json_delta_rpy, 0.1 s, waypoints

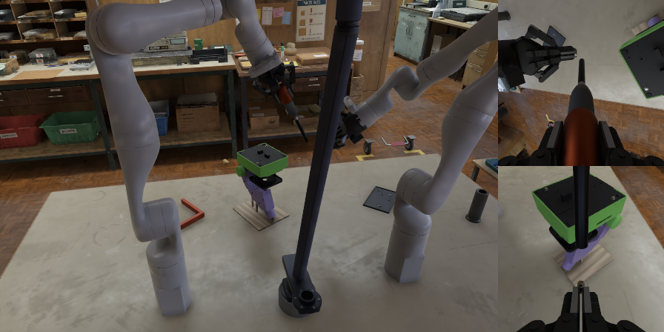R 367 -174 273, 14 73 -67, 98 -18 0, 2. L 385 -42 459, 24 -48 -85, 16 88 -45, 34. Camera -644 199 813, 86 -11 -50, -14 -99 -3

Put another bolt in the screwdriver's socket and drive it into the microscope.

{"right": {"position": {"x": 0.1, "y": 0.2, "z": 0.1}, "rotation": {"roll": -0.1, "pitch": 0.0, "yaw": 0.0}, "grip": 0.00}, "left": {"position": {"x": -2.3, "y": -4.4, "z": -6.3}, "rotation": {"roll": -3.5, "pitch": 0.8, "yaw": 0.0}, "grip": 0.00}}
